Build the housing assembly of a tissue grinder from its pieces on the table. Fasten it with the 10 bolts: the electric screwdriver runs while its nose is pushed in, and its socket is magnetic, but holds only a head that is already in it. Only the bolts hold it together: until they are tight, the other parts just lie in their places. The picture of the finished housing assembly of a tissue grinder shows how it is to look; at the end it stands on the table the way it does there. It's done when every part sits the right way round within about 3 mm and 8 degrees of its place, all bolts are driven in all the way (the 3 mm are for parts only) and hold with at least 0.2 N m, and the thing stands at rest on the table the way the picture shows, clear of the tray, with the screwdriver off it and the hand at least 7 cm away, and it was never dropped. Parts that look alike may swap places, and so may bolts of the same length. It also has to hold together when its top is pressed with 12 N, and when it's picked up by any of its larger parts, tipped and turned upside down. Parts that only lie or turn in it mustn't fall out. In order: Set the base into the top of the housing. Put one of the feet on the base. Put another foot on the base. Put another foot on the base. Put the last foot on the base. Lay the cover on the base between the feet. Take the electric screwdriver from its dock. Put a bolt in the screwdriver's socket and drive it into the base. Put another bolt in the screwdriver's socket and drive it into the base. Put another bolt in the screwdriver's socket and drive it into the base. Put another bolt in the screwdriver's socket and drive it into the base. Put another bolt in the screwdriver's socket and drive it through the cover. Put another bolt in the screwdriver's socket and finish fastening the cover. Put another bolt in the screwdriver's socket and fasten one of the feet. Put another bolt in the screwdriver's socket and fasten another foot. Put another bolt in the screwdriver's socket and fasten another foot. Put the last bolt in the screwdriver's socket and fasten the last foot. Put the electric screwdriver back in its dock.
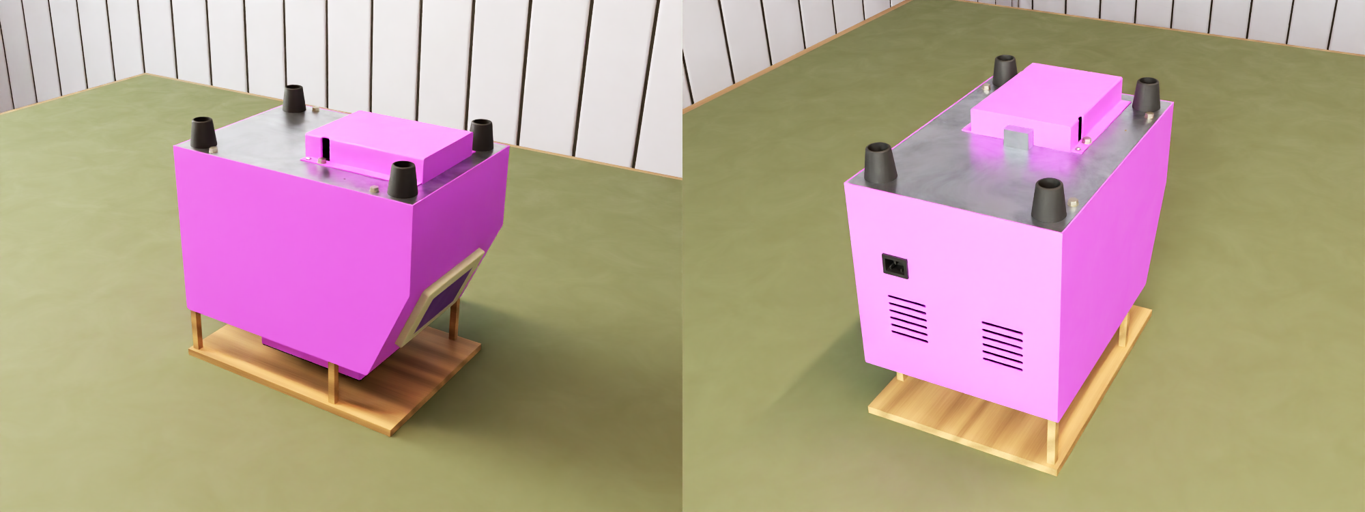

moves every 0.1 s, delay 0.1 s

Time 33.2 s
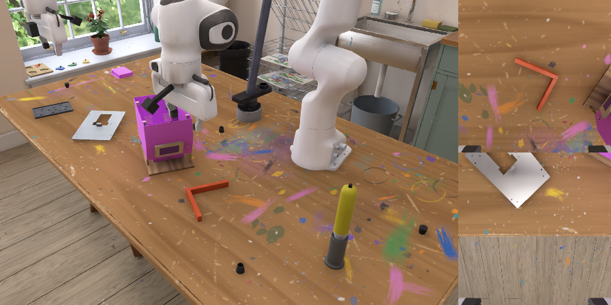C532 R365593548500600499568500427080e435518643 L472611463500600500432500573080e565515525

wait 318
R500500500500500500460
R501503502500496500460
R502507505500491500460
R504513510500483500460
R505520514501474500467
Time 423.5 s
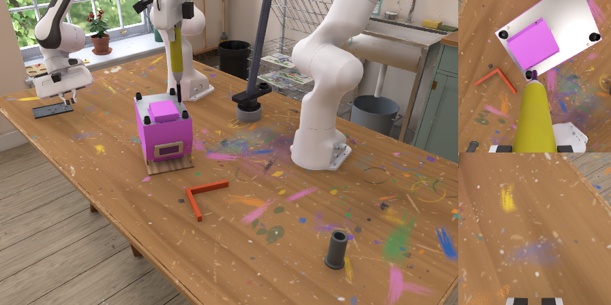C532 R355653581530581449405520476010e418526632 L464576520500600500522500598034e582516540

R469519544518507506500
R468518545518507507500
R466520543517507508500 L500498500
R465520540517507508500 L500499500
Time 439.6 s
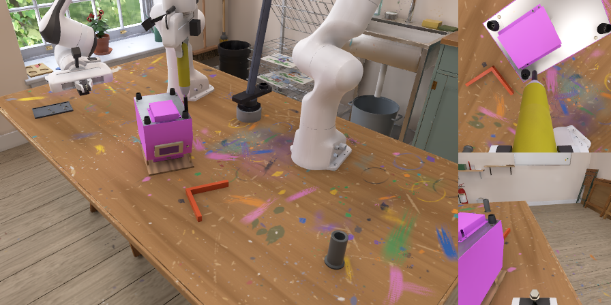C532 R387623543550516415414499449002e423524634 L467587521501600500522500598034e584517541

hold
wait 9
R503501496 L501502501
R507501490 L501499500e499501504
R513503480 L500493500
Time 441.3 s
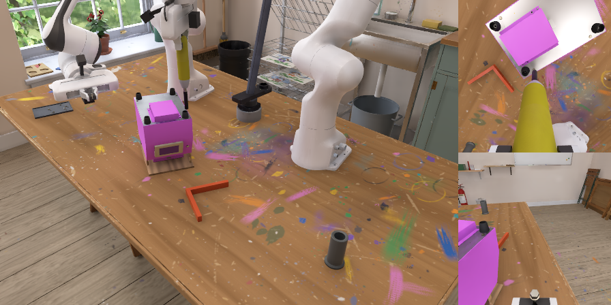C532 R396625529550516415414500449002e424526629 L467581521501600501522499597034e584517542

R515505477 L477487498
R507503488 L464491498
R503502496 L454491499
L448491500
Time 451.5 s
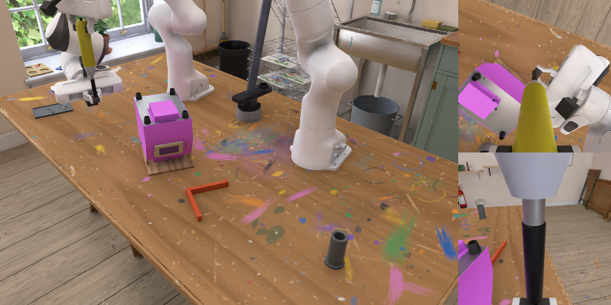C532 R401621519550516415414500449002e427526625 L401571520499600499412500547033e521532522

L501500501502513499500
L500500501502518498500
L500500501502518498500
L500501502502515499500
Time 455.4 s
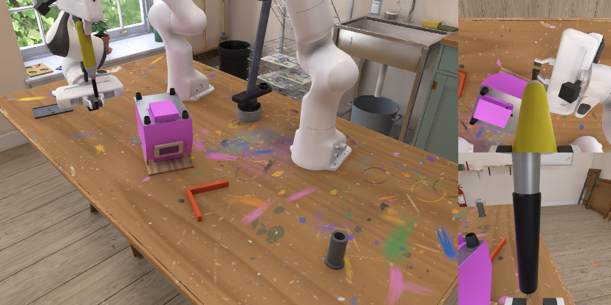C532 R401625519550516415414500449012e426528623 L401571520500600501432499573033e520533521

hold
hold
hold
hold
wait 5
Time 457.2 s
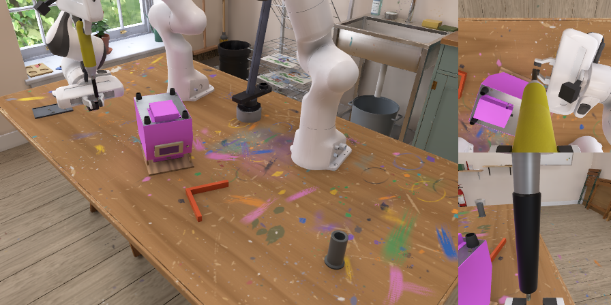C532 R401625519550516415414500449012e426528623 L401571520500600501432499573033e520533521

hold
L500499500500501500500
R497501505 L500497500500508500500
R493504511500500500503 L500494500500516500500
R487507518499500503500 L502494501500523499500
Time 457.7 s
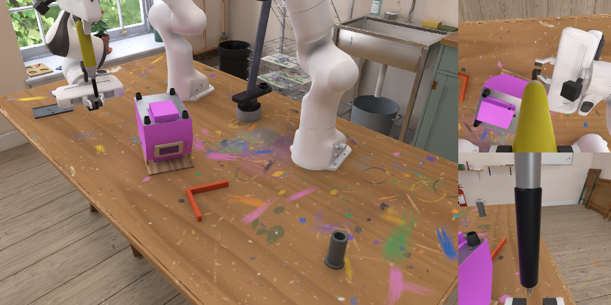C532 R400626521550516415414499449012e426527624 L401571520501600501438499579033e520533521

R484510522499499507500 L505496501500527499500
R480512525497497516497 L511498502501530499500
R478512525495494525500 L516499502501532499500
R474514530494490535500 L521501504501532498500
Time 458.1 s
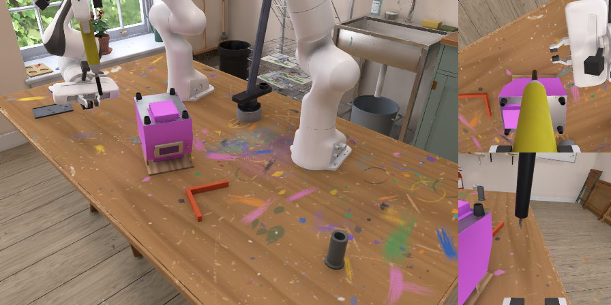C532 R393630530550521416417483447011e424527625 L405570521502600501476499597033e521532521

R471518536494487542500 L526503506501531498500
R467521539493484545500 L533504507501524499500
R465521539494481545500 L540505509501516499500
R463520539495478544500 L543506509501508499500
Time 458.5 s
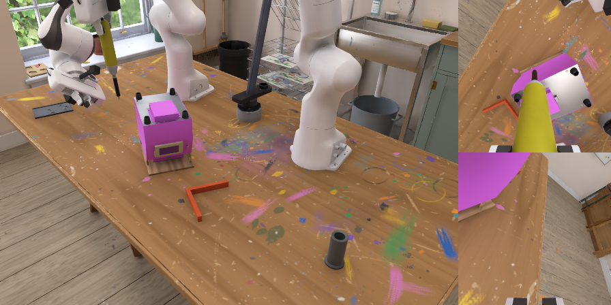C532 R380638546546544423457435438011e423526629 L417572523505600501517498598033e532525522

R463519539495475542503 L541505508
R464519539496473540500 L533507505
R465519539498471539500 L523508503
R464519539499468537497e495504496 L512506501
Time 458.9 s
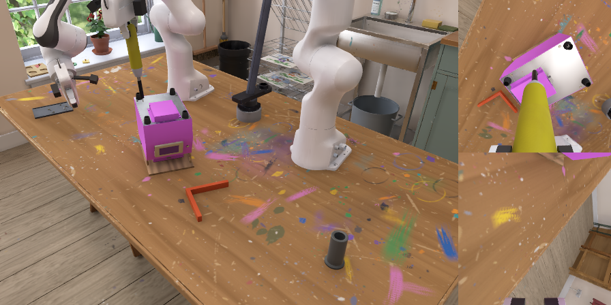C532 R365646563538565435528425440014e420526631 L433576526505600502522497598033e549518528

R462519540500466536500 L504501501
R463519541501464534500
R464519542502463531500
R464520543503461529500
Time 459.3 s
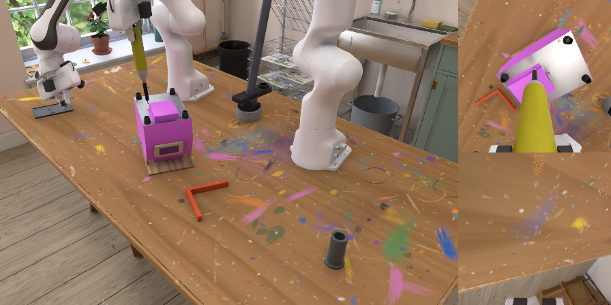C532 R350654581528583453585456473011e417528630 L435577526505600502522497598033e552517529

R463520543504460527500
R464520543506459524500
R465520542508457522500e486514491
R464519540509456520500
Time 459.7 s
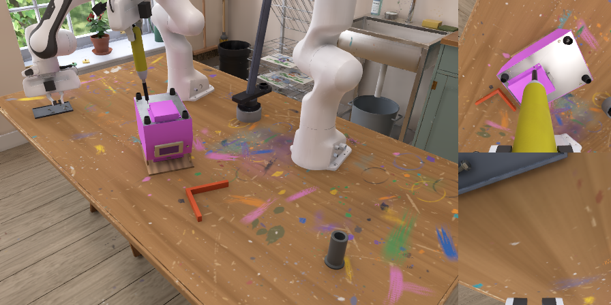C532 R334662599517595473595492530011e411532628 L435577526505600502522497598033e552517529

R465519539510457518500
R469516535510462514500
R475513529510468510500
R482509520508478507500
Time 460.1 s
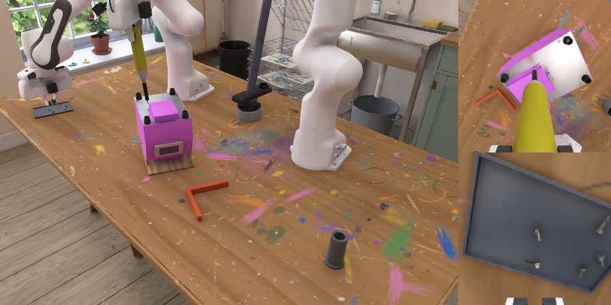C532 R321669615504600493560503580011e404538626 L435577526505600502522497598033e552517529

R490506512505488504500
R496503505502495502500
hold
hold
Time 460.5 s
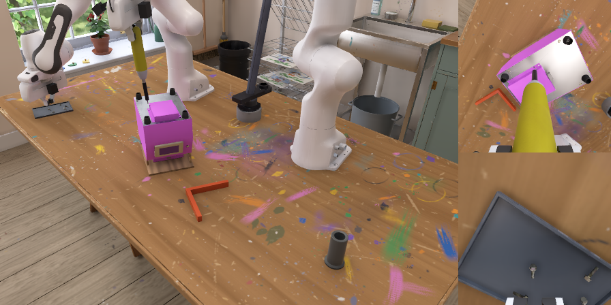C532 R317671620500600499545500589011e401541625 L435577526506600502522497598033e552517529

hold
hold
hold
hold
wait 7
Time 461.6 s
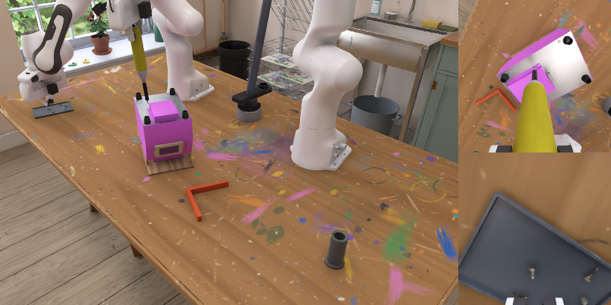C532 R317672620500600500546500589011e401541625 L435577526506600502522497598033e552517529

hold
hold
hold
hold
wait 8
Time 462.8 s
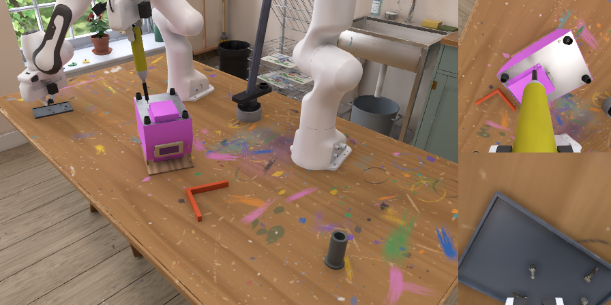C532 R317672620500600500546500589011e401541625 L435577526506600502522497598033e552517529

hold
hold
hold
hold
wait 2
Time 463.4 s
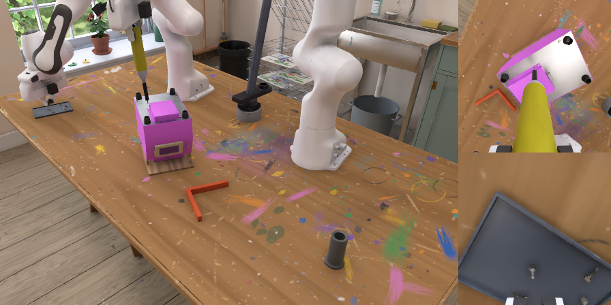C532 R317672620500600500546500589011e401541625 L435577526506600502522497598033e552517529

hold
hold
hold
hold
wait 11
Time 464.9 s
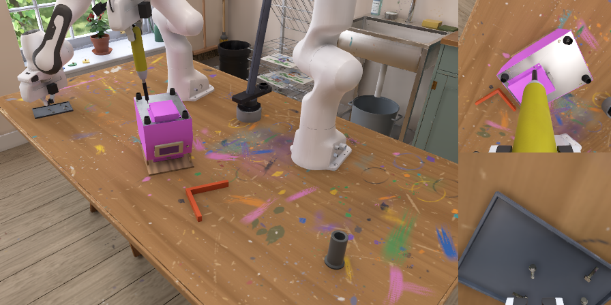C532 R317672620500600500546500589011e401541625 L435577526506600502522497598033e552517529

hold
hold
hold
hold
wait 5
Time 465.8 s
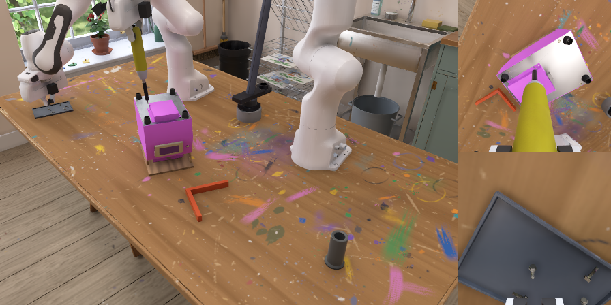C532 R317672620500600500546500589011e401541625 L435577526506600502522497598033e552517529

hold
hold
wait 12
R500501500
R500506499500501500500 L500500500
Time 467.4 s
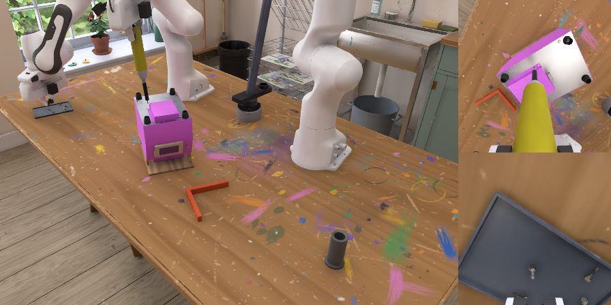C532 R317672620500600500546500589011e401541625 L435577526506600502522497598033e552517529

R500511499500503500500e496508493 L500502499
R500513499500503500500 L500505499
R499512498500503500500 L500507499
R499509499 L499507500
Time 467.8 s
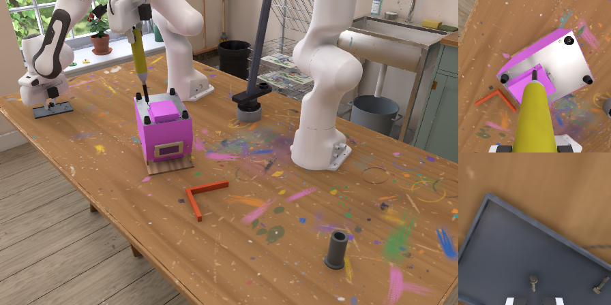C532 R317676620500600500549500587011e399544623 L435579526506600502522497598033e552517529

R499506499 L500507499
R499503500 L501506500
R500502500 L501504500
R501501501 L501503501
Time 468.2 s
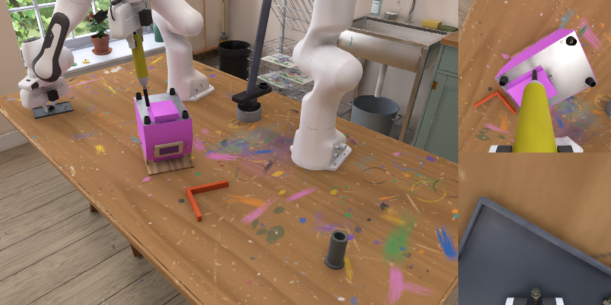C532 R316678619500600500550500587011e398546622 L435582526506600502521497598033e552517528

R501501501 L501503501
L501503501
L500502500
L500501500
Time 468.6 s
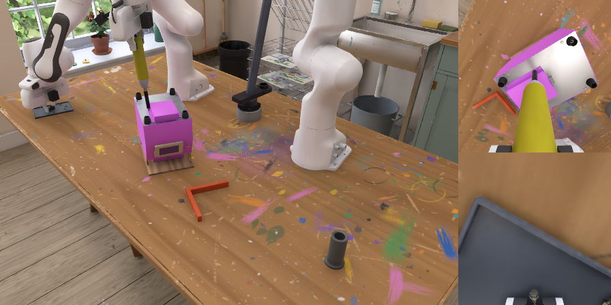C532 R317679620500600499550500587011e397546622 L435584526505600502522497598033e552517529

L500501500
L500500500
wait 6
R501501500
hold
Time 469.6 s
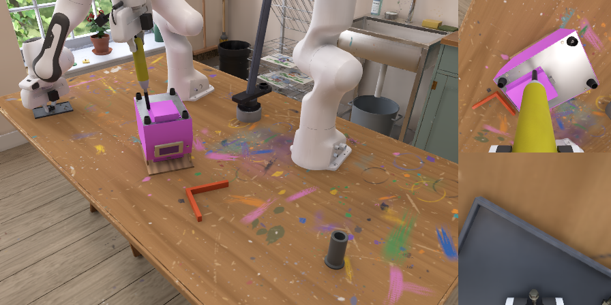C532 R317679620500600500550500587011e397546622 L435584526505600502522497598033e552517528

hold
R500500499
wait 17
R499500501
hold
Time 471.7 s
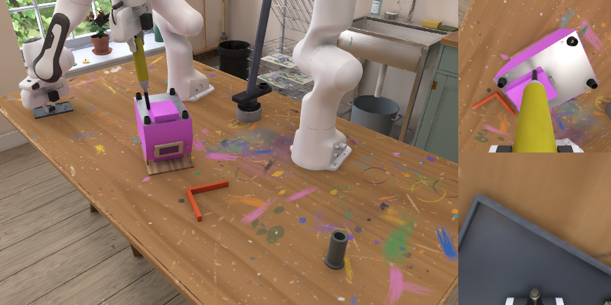C532 R317679619500600500550500587011e397546622 L435584526505600502522497598033e552517528

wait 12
R500499500
hold
hold
hold
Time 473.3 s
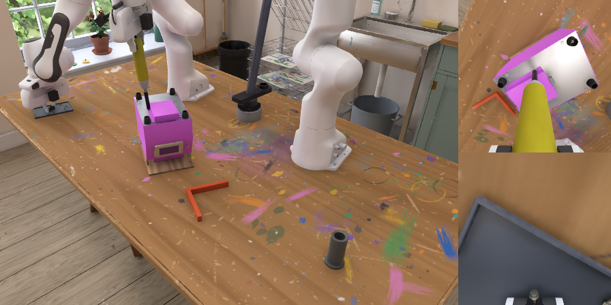C532 R317679619500600499550500587011e397546622 L435584526505600502522497598033e552517528

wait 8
R500500500500500500497
hold
R500500500500500500497 L499500500
L499501500
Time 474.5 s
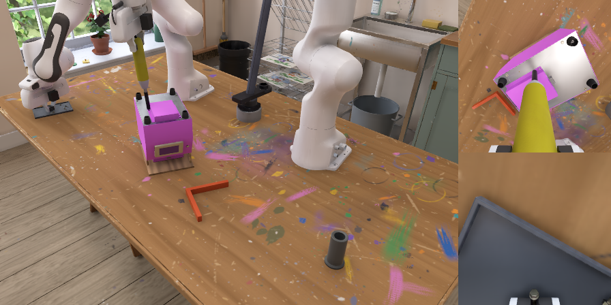C532 R317679619500600500550500587002e397546622 L435584526505600502522497598033e552517528

L499503500
L500504500
L500505500
L500505500
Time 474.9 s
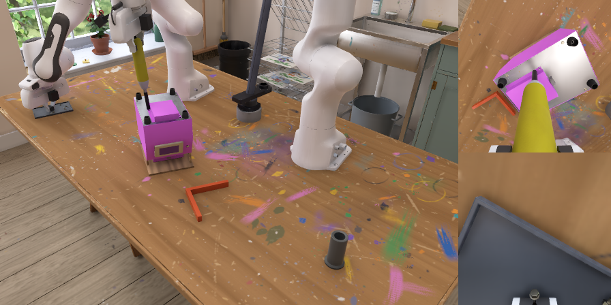C532 R317679619500600500550500587002e397546622 L435585526506600502522497598033e551517528

hold
L500504500
hold
L500505500
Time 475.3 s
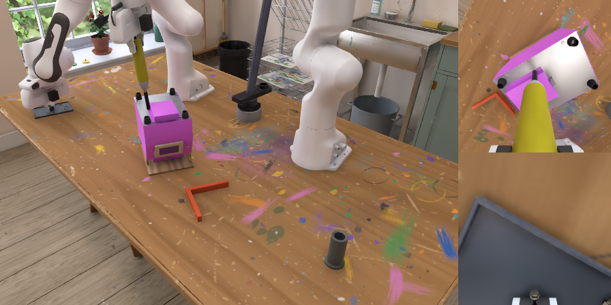C532 R317679619500600500550500587002e397546622 L435585526506600502521497598033e551517528

hold
R500499500
R500498500
R500492500
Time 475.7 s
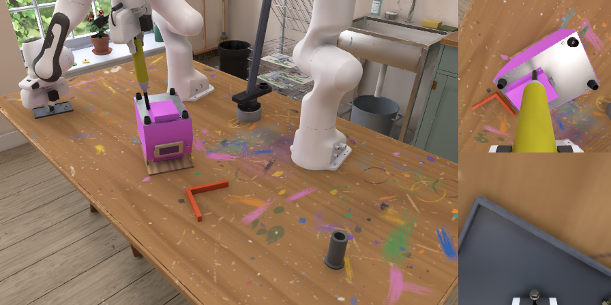C532 R317678620500600500550500587002e398546622 L435585526506600502521497598033e551517528

R501486500
R501479498499502499500
R504476495498506498500 L501504500
R509474488496515497500
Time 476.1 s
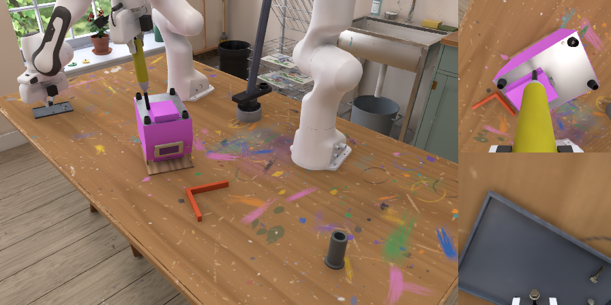C532 R317672619501600498552501585002e400542624 L435585526506600502521497598033e551517528

R517477481493525494500 L500504500
R524480474491535489500e517485504 L500505500
R528482469490541485500
R531482466490544482500 L500504500
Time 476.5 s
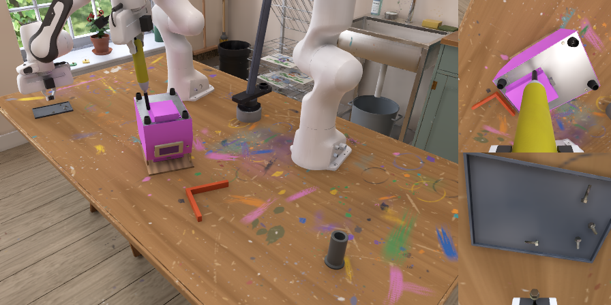C532 R325662610509599485583501556002e407535627 L435586526506600502521497598033e551517528

R532481468491544480500
R533480467493543477500
R533481466494542474500 L501504500
R532480465496540471500
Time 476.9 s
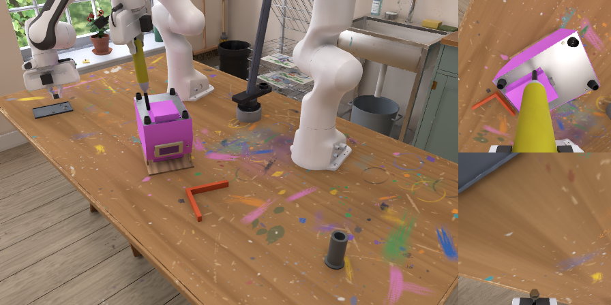C532 R339654596521591463597476495002e414529630 L435586526506600502521497598033e551517528

R531480466497538469500 L500504500
R530479465498537468500
R530478464499535466500
R532478464501533463500 L500504500
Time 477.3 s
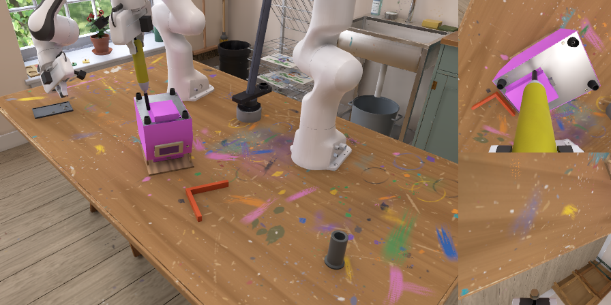C532 R352645581532576444559437449002e418526634 L435586526506600502521497598033e551517528

R534480465502531461500
R534480467503528460500
R532481469504526459500 L500504500
R531481468505524457500
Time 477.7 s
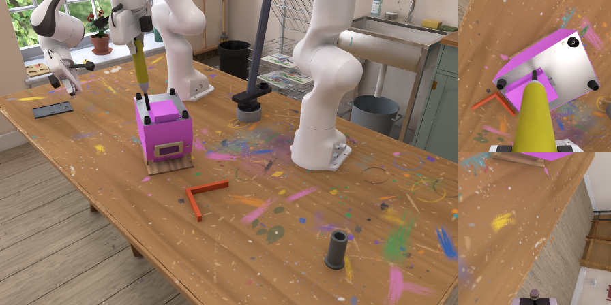C532 R366637566542556429488425434002e422524636 L435586526506600502521497598033e551517528

R532482468505521456500
R532482469506518455500 L500505500
R531483471507515455500
R528484474506511460500
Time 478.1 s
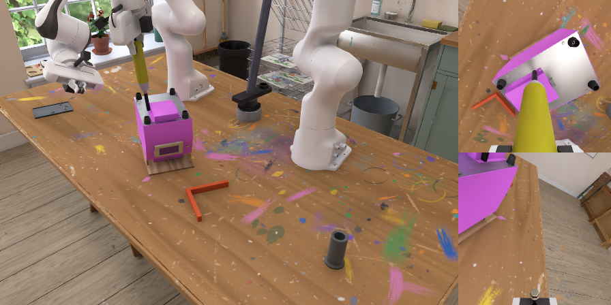C532 R379629552548533418429460442002e423523635 L435586526506600502521497598033e551517528

R523487477504507467500 L501504500
R514490484503504478500
R507495491501502489500
R502497497500501496500
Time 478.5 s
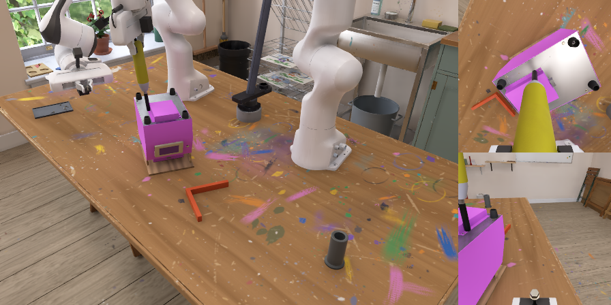C532 R387623544550517415414498449002e424523634 L435586526506600502521497598033e551517528

L500504500500501500500
hold
hold
hold
hold
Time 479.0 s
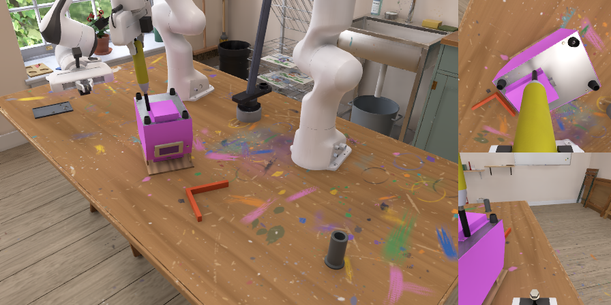C532 R388623544550516415414500449002e424523633 L435586526506600502522497598033e551517528

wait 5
R501500499
R503501494 L501502500
R506501488e503502491 L501498500
R513503477 L501492500
R519505467 L501486499
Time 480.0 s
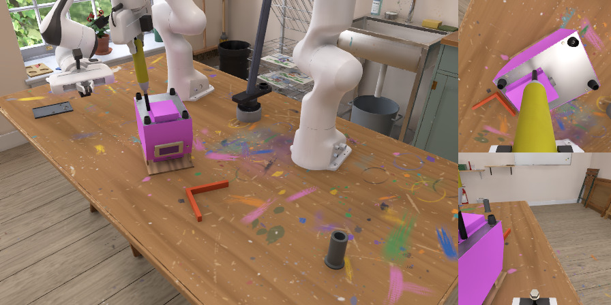C532 R389623540550516415414500449002e425524632 L435586526506600502522497598033e551517528

R525507460 L500479499
R525506460 L496478499500500500500
R521505468 L487482498
R514503479 L476485496500500501500
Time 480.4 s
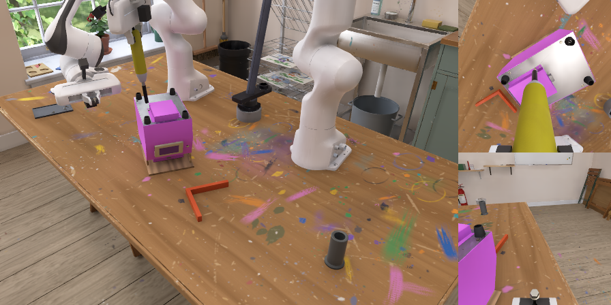C532 R399626524551516415414500449002e427527624 L434578526505600501522498598033e551517528

R507501490 L464487493500501502500
R502500497 L456486491499503503500
L456488491499510502500
L459490492500519502500
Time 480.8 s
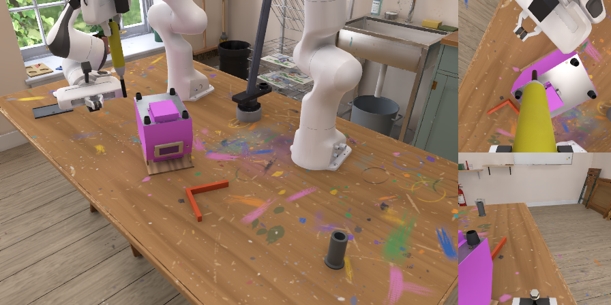C532 R401626520550516415414500449002e427528622 L418572523503600500526499597033e539522524

L466491495500528502500
R500500500 L473492497500535501500
L481496499500539501500
L486501498500539500500
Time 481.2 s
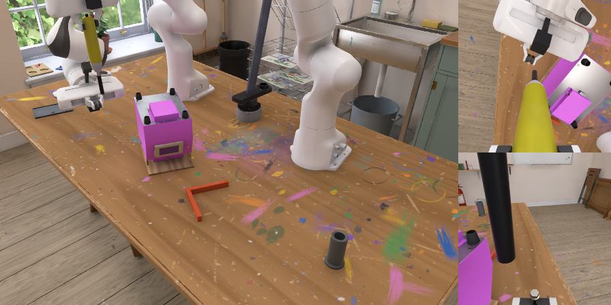C532 R401627520550516415414500449002e427528622 L404569521502600500566499575033e523531520

L492504499500534500500
L496507499500526500500
L498504500500514501500
L500501501500505500500
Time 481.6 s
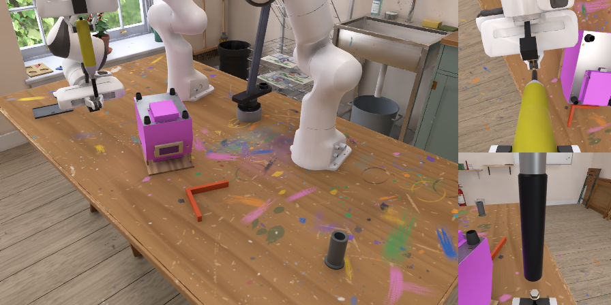C532 R401627520550516415414500449002e427528622 L401571520501600499593499537033e519534518

hold
L500498500
hold
hold
hold
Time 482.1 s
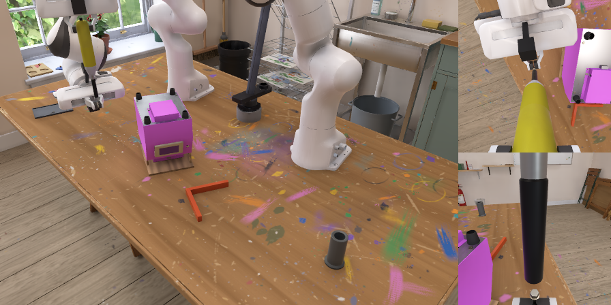C532 R402627520550516415414500449002e427528622 L401571521501600499593499536033e519534518

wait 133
R500498500
R500496500
R500493500
R501491501
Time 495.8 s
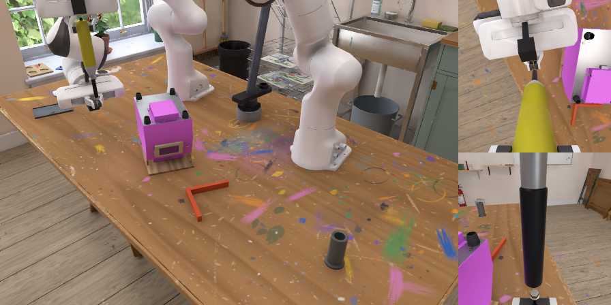C532 R401625520550516415414500449002e428528622 L401571521501600499593499536033e519534518

R501492501
R500495500
R500497500
R500496500
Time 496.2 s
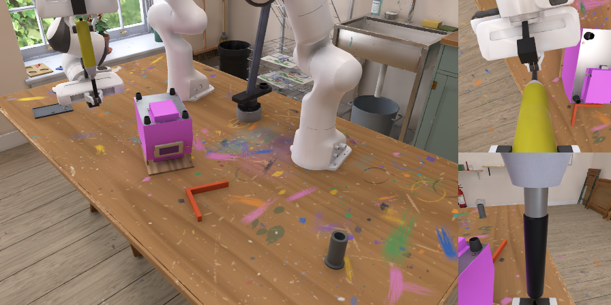C532 R402623520550516415414500449002e429526624 L401571521501600499593499536033e519534518

R500497500
R500497499
L500501500500498500500
L500501500500496500500
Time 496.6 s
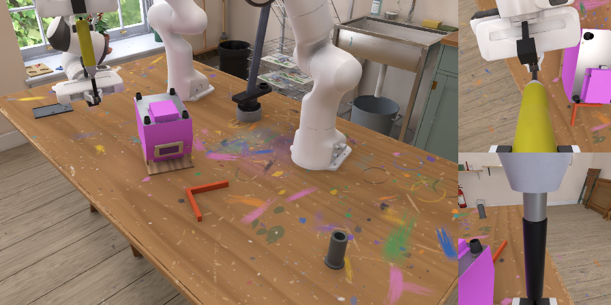C532 R402622520550516415414500449002e429526625 L401571521501600499593499536033e519534518

L500501499500489501500
L500501499500482501500
L500501499500473501500
L499501499500467500500
